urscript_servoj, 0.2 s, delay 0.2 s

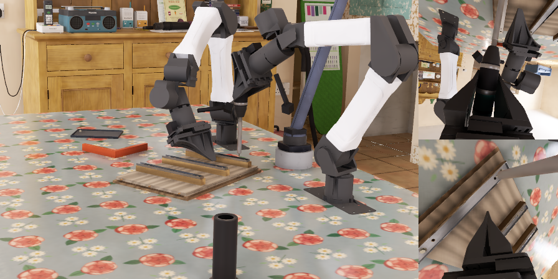R joints 40 11 119 37 61 37, 229 -23 36, -17 49 -86, -6 86 50, 0. L joints 70 -32 128 26 89 -1, 165 2 197, 27 -81 -53, 95 32 0, 34. Camera 938 1542 473, -40 -89 -22, -92 40 2
servoj([0.6919, 0.1970, 2.0846, 0.6483, 1.0680, 0.6461]) # right
rq_move(255) # right
servoj([1.2215, -0.5527, 2.2309, 0.4473, 1.5495, -0.0133]) # left
rq_move(138) # left

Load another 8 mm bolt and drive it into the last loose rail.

servoj([1.2135, -0.5596, 2.2465, 0.4397, 1.5413, -0.0133]) # left
rq_move(173) # left
